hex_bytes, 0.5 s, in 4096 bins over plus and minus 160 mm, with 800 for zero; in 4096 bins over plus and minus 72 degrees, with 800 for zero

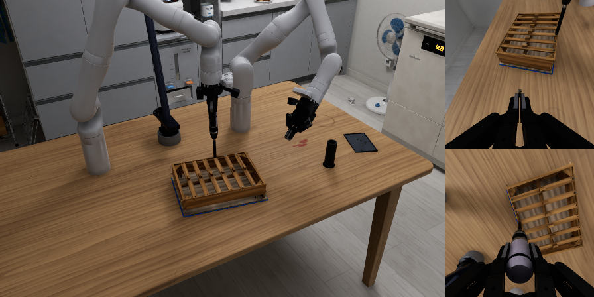R -43 711 1292, 2 100 0, -3 0 -100, 31. L 249 804 1331, -53 70 -48, -55 15 82, 2. Camera 955, -1 55 84, 100 1 0

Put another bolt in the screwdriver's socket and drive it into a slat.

800800800800800800BFF800800800800800800FFF
